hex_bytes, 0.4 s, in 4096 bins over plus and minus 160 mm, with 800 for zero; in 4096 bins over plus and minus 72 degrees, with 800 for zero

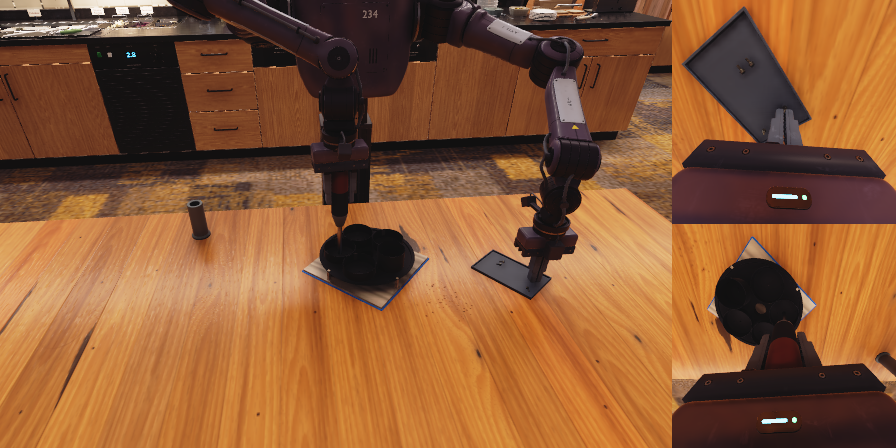R 2 473 817, 0 100 0, -98 0 -19, 37. L 438 645 754, 0 100 -1, 100 0 10, 2. Base. Camera 1420, -1 55 83, 100 1 0

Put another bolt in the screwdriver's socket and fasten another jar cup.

8007F6835800800800C008058027B280280180EFFF800800800
